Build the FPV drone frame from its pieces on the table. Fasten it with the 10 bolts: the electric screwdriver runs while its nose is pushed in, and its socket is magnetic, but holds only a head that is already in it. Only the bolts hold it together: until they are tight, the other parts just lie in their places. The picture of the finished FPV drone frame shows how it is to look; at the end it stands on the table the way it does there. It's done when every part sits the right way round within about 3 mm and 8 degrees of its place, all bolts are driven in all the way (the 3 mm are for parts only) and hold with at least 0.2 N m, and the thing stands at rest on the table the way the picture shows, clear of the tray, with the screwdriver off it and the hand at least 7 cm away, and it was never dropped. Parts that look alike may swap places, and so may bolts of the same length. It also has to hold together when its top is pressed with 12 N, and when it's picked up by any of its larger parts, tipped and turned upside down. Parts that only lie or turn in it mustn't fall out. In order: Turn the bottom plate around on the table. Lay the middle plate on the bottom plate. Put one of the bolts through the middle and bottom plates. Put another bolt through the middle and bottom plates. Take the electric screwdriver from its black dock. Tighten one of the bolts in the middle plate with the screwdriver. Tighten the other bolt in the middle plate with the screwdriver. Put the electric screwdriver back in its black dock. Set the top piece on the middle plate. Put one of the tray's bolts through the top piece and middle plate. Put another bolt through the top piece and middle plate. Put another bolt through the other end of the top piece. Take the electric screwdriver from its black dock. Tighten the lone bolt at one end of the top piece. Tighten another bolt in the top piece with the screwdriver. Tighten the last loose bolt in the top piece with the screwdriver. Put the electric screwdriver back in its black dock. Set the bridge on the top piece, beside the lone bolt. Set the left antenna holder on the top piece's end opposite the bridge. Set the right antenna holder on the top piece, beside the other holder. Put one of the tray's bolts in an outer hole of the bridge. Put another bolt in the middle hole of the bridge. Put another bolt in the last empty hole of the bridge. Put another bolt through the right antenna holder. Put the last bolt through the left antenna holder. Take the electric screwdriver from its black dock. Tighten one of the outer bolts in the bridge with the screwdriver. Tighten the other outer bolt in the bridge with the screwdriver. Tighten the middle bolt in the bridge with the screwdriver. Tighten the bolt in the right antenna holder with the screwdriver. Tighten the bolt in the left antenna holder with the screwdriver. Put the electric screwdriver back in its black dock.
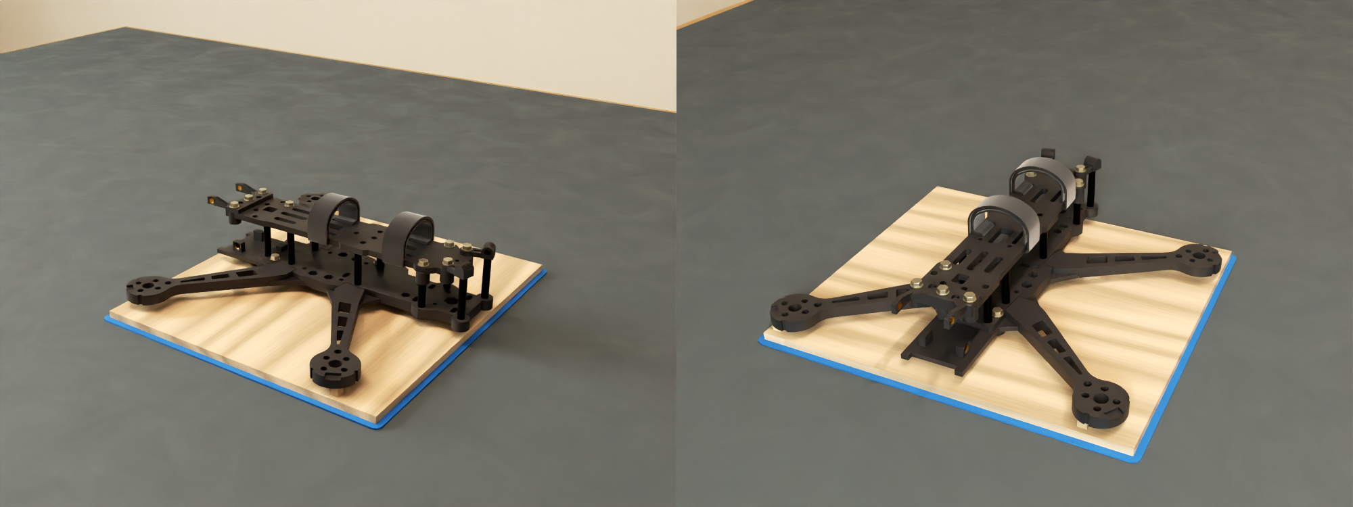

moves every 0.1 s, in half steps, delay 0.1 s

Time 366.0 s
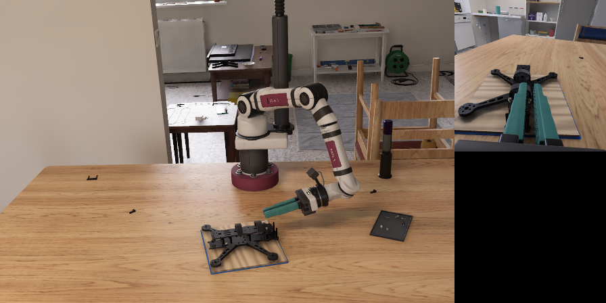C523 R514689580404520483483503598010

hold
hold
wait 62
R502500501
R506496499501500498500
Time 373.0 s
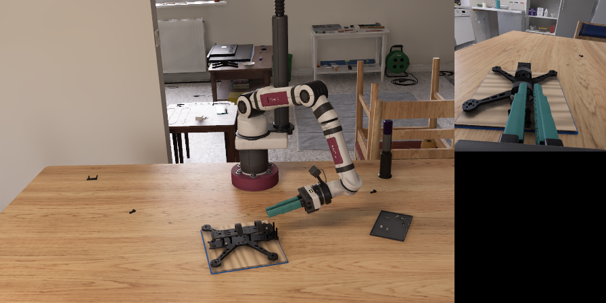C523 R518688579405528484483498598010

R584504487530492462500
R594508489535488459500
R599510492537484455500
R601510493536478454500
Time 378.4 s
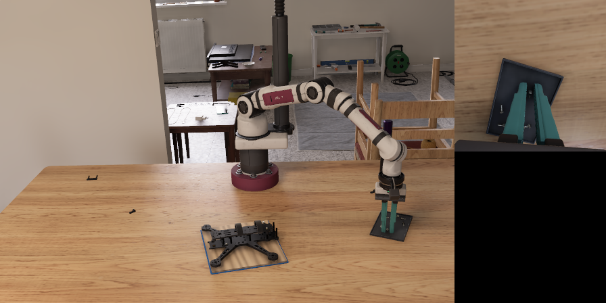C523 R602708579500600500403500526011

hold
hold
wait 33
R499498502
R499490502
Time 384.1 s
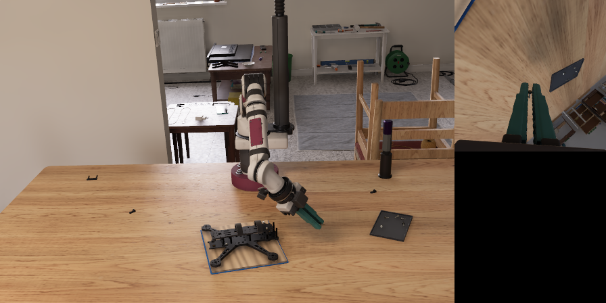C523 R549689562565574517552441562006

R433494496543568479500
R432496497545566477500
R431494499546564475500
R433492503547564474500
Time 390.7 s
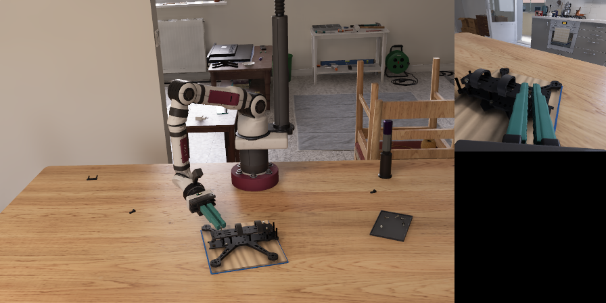C523 R483693571549520415413503451006

hold
hold
hold
hold
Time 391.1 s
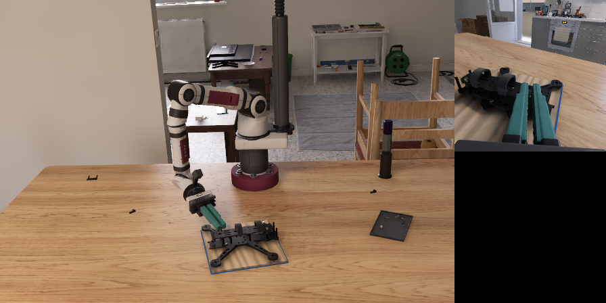C523 R482693571549521415413504451006

hold
hold
hold
hold
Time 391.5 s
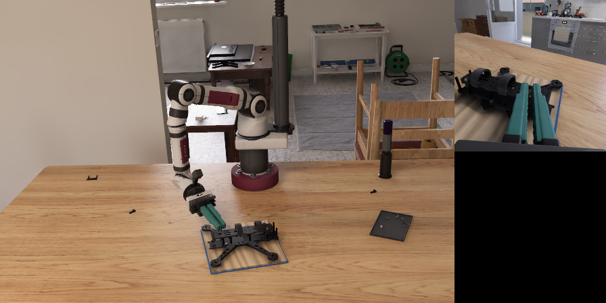C523 R482693571549521415413504451006

R501500503
hold
R501502503
R499504502
R500506500
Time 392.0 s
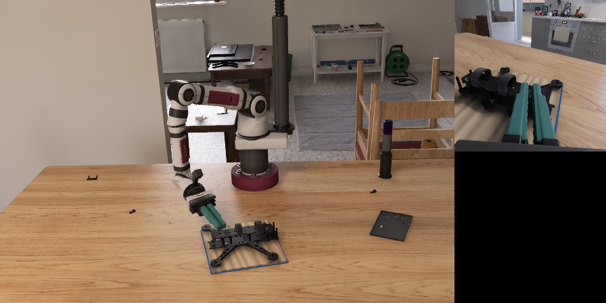C523 R483694572549520415413504451006

R500504500500500500514
R500502500500500500504
R500498500
R500492500
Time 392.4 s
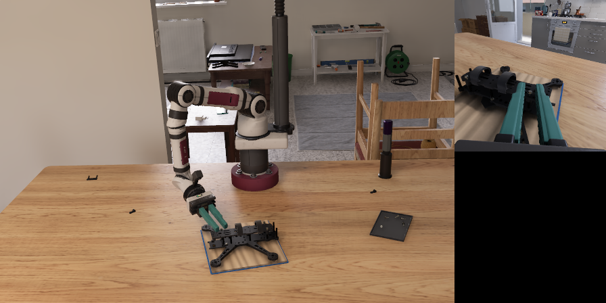C523 R482694572549520415413504451018

R499484502
R497478505
R497476505
R497480505
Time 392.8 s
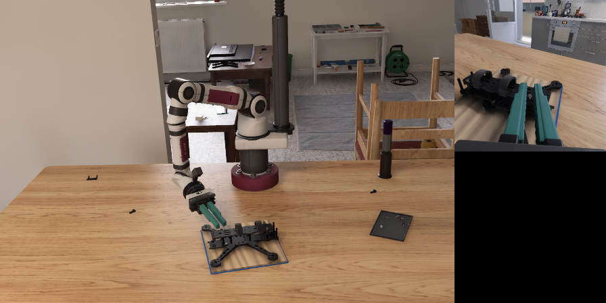C523 R482691572549521415413504451010

R498488503
R499494502
R500498500
hold
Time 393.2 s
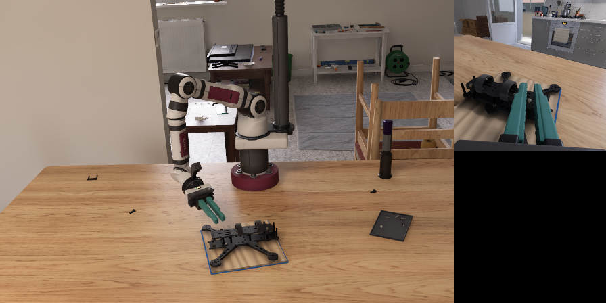C523 R482688573549520415413504451010

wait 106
R500496500
R500486500
R503474499500498500500
R508460498500494500500
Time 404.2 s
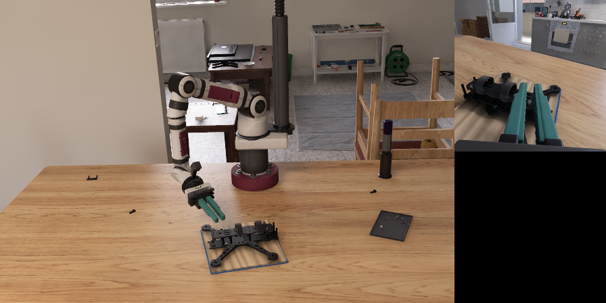C523 R482686573549521415413504451010

R523452494499488497504
R544452489502480494500
R563458485503470492503
R584470482504460493500
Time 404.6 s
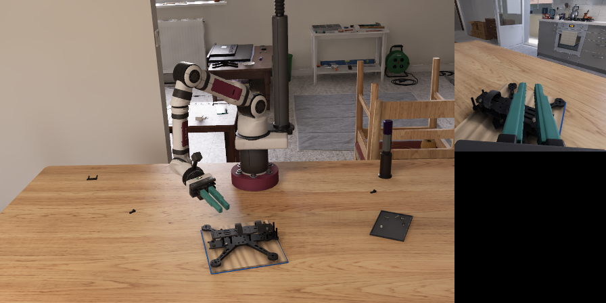C523 R487678572556520420417506444014

R601480483505452496500
R605484487507446497500
R605486494507446500504
R607486500509446504500
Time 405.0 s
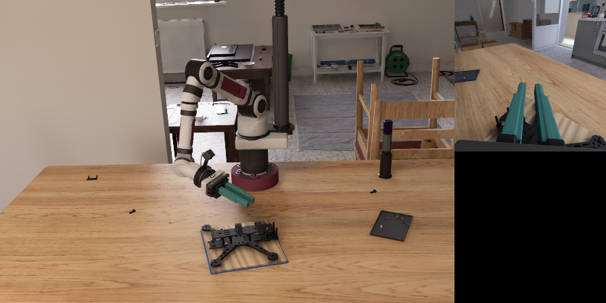C523 R509672567582522448444512418013

R608486505509448508506
R607484510509448511500
R606484514508448513500
R605484520508448517500
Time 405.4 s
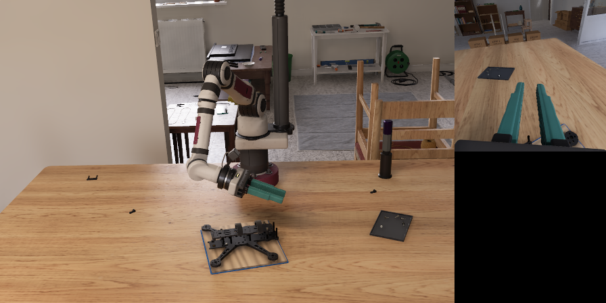C523 R532669568594531484478516404019

R604484529505450521505
R602486535504452522500
R601486539503454524500
R599486543502456526500
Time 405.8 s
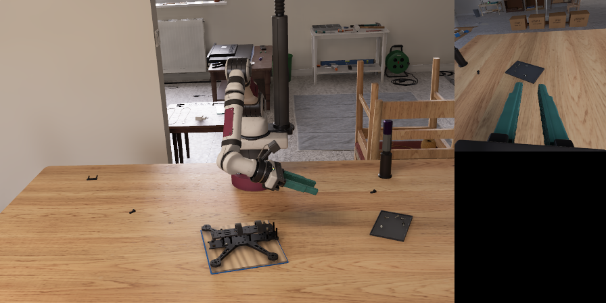C523 R552666573589543515507519402024

R597486546501458527504
R595486549498460528500
R593488556495462528500
R591488562494464530500
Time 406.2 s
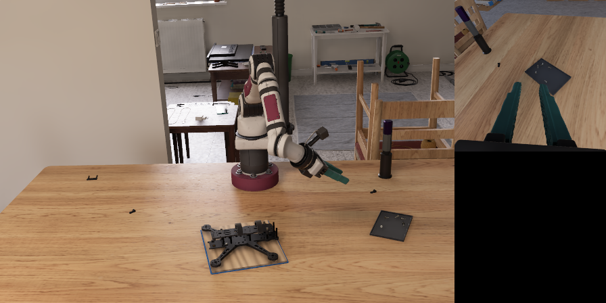C523 R573663583569560541533524409028

R586488565491466530504
R581488569488468528500
R578486574487470527500
R575486578485474526500
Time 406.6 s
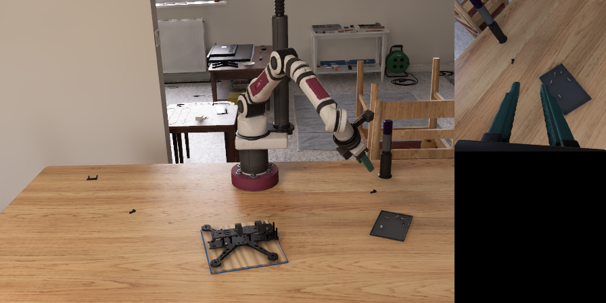C523 R593661599538577551551529419032

R572486580482476527504
R567486584480476525500
R563486589478476521500
R558488590478478519500
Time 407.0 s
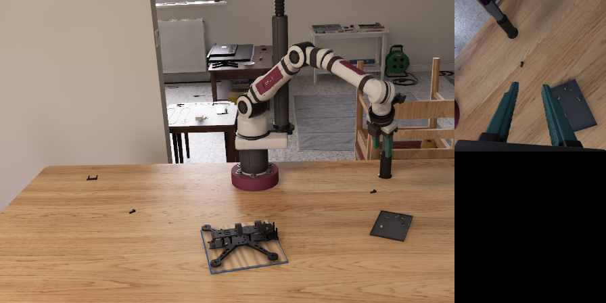C523 R608658616513589544559529425036

R552486591476480518504
R548486593475482515500
R545486598474484514500
R538486601473486511500
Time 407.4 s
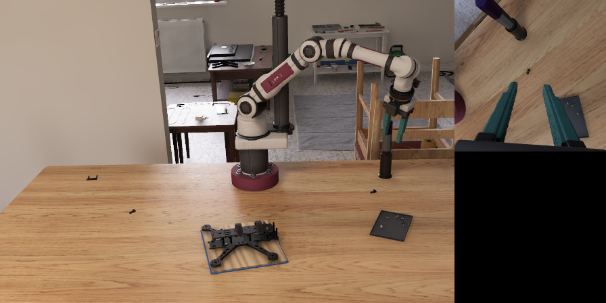C523 R620655636495596527567523429040

R533486602473486508503
R529486604472486505500
R523490602472486503500
R519492597474488499500
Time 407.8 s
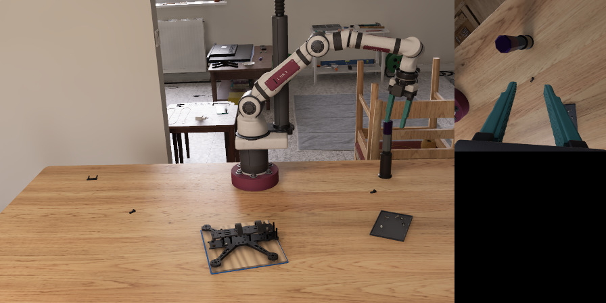C523 R626652655487599508572515432043

R513498584478490497503
R508508566484492499500
R504514544489494498500
R502514523
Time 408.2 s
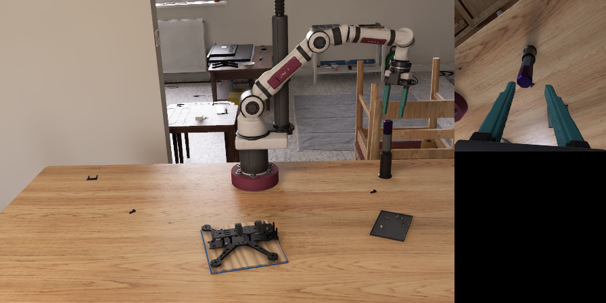C523 R629652674488599488577502437046

R500510510
hold
R500502500500500500500
hold
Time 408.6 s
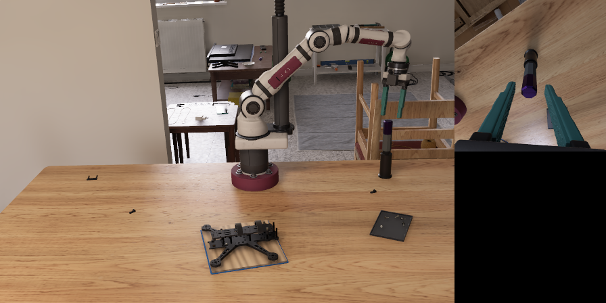C523 R629654676489599487578501437046

hold
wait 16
R498506499
R497514498
R498526496
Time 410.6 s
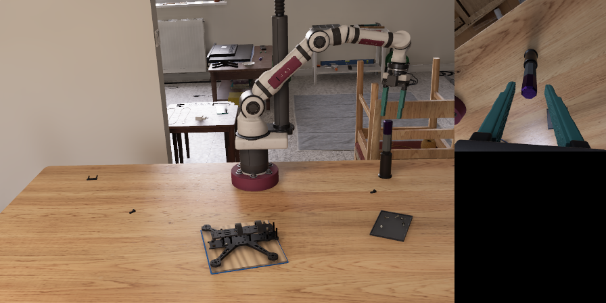C523 R629655676489599487578501437046

R496538495498498499500
R494546494
R494550494500498500500
R496550492
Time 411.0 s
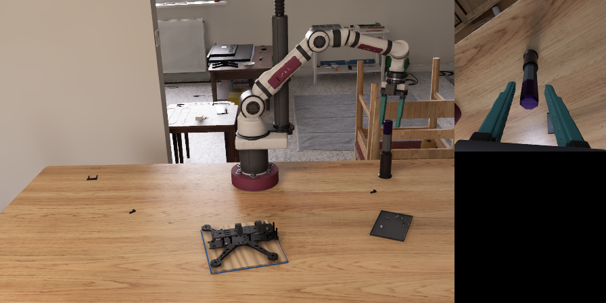C523 R628665674489598486579500438046

R496550492
R496548492
R494546494
R494544494
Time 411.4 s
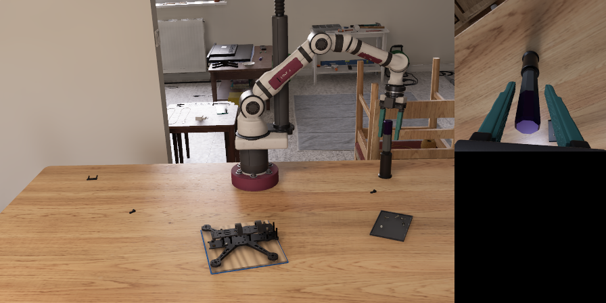C523 R627674673489598486579500438046

R496540495
R498530496
R498520496501500498460
R498510499501500498460
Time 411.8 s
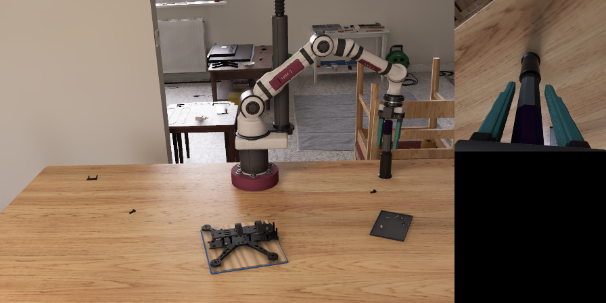C523 R626682672489598486579500438046

R500504500500500500460
hold
R500500500500500500468
hold
